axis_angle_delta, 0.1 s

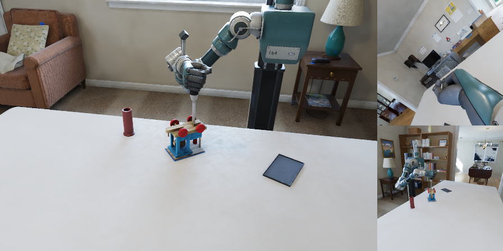R 498 -244 306, 34 94 -8, 94 -34 4, 0, tips 35 65 101, 21 41 65, 5 39 66, -9 33 65, -22 30 65. Base. Camera 1398 -189 662, -85 -13 -51, -16 99 1

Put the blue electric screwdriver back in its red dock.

position: 0.1 0.0 -0.3; rotation: 1.00 0.00 -0.08 1.2; thumb: -0.1 0.2 0.0; index: 0.1 0.5 -1.0; middle: -0.1 0.5 -1.2; ring: 0.0 0.7 -1.8; little: -0.1 1.0 -2.0
